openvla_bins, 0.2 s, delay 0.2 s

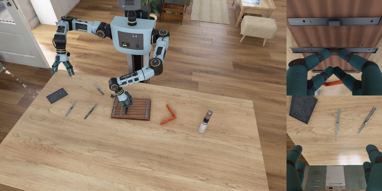R -559 -160 1278, -9 91 39, 98 16 -15, 112, tips 19 -66 131, 19 66 131, -19 66 131, -19 -66 131. L -105 60 1365, 41 61 68, 10 -77 64, 13, tips 19 15 130, 19 -15 130, -19 -7 130, -19 5 130. Base. Camera 1166, -1 -64 -77

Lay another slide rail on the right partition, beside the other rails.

128 128 128 128 128 128 255 128 128 128 128 128 128 128 128 128 128 128 128 136 136 135 128 128 128 0 128 128 128 128 128 128 128 128 128 128 128 128 128 128 128
